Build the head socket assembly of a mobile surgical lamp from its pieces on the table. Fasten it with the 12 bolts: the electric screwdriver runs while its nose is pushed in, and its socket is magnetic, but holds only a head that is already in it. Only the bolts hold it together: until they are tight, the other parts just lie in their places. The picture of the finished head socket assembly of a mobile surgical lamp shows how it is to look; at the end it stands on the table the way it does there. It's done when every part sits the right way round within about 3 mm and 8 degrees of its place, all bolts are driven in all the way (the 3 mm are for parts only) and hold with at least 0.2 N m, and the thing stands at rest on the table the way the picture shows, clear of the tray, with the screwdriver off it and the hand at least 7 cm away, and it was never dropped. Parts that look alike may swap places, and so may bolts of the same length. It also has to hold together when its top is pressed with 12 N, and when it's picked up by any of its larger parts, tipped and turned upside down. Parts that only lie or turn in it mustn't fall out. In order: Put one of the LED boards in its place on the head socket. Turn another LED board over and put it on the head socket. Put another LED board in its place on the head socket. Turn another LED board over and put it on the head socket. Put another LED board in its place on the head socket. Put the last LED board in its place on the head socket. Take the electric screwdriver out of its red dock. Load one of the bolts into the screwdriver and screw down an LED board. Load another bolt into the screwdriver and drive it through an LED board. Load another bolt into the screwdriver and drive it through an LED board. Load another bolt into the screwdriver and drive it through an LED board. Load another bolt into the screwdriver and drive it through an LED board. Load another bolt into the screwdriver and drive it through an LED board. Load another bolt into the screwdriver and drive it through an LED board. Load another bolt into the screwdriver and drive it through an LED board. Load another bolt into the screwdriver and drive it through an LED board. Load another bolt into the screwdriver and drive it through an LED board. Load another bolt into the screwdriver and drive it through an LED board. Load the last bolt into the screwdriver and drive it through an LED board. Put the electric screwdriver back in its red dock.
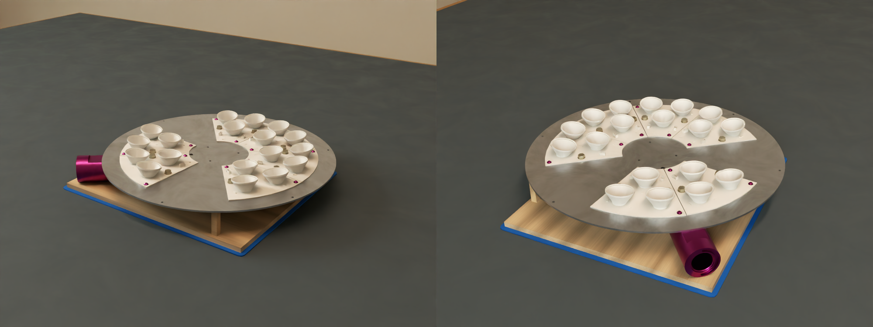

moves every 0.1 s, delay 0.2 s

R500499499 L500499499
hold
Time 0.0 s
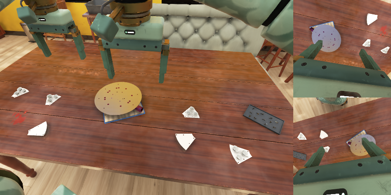C545 R494553321501600500401501516110e549512273 L434560354504600499401504516110e389535308 E527545

hold
R500500500
L500500500
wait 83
B501503502
B503510507
B506520515
B509531522
B511539528
B513546533
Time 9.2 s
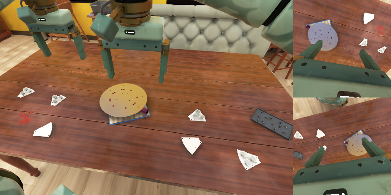C545 R494553321501600500401501516110e550512272 L434560354503600499401503516110e391535308 E527545

B515552537
B515556540
B516558542
B516558541
B515556540
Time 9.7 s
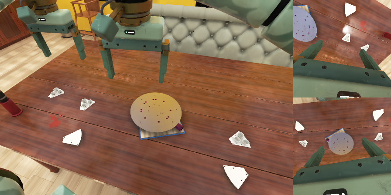C545 R494553321501600500401501516110e552512270 L434560354504600499401504516110e393535307 E527545

B514551537
B513546533
B511538527
B508529520
B505519513
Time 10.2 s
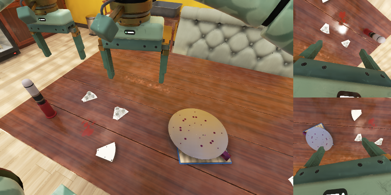C545 R494553321501600500401501516110e549512273 L434560354504600499401504516110e390535308 E527545

hold
hold
hold
hold
hold
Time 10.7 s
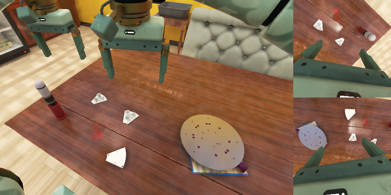C545 R494553321501600500401501516110e548512274 L434560354504600499401504516110e389535308 E527545

hold
hold
hold
hold
hold
